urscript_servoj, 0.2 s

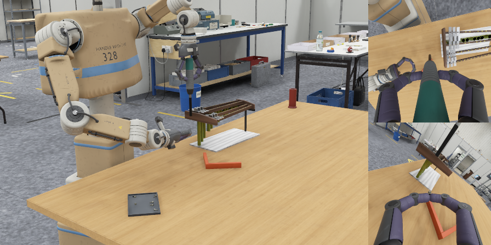R joints 27 24 -47 75 -45 20 74, 371 -4 103, 11 97 -23, 86 2 52, 0, tips 0 -7 129, 0 6 130. L joints 125 7 -110 102 -67 30 71, 353 95 299, 0 0 -100, 43 90 0, 24, tips 0 22 130, 0 -19 130. Torso joints 541. Base. Camera 1088 -1554 640, -40 87 -27, 91 41 -3
servoj([0.4630, 0.4189, -0.8216, 1.3122, -0.7914, 0.3416, 1.2875]) # right
rq_move(255) # right
set_thumb([0.000, -0.007, 0.129]) # right
set_index([0.000, 0.006, 0.130]) # right
servoj([2.1764, 0.1158, -1.9174, 1.7888, -1.1753, 0.5170, 1.2310]) # left
rq_move(207) # left
set_thumb([0.000, 0.022, 0.130]) # left
set_index([0.000, -0.019, 0.130]) # left
set_torso([0.541])
set_base([0.000, 0.000, 0.0000])

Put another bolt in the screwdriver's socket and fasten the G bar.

servoj([0.3541, 0.3386, -0.7560, 1.3358, -0.7166, 0.3038, 1.3827]) # right
set_thumb([0.000, -0.002, 0.126]) # right
set_index([0.000, -0.002, 0.125]) # right
servoj([2.1783, 0.1139, -1.9174, 1.7868, -1.1771, 0.5194, 1.2302]) # left
rq_move(237) # left
set_thumb([0.000, 0.008, 0.123]) # left
set_index([0.000, 0.002, 0.118]) # left
set_base([0.000, 0.000, -0.0003])
